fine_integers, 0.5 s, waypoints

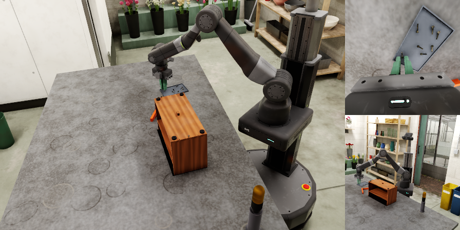R 218 -605 26, 0 -1 -100, -16 99 -1, 10. Base. Camera 1167 478 867, -55 -60 -59, -69 72 -8
21758,-60460,2563,-2554,31280,-131,1003,0,0,0

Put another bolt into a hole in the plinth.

21884,-60548,1976,-2568,31274,-155,1003,-6,-4,2
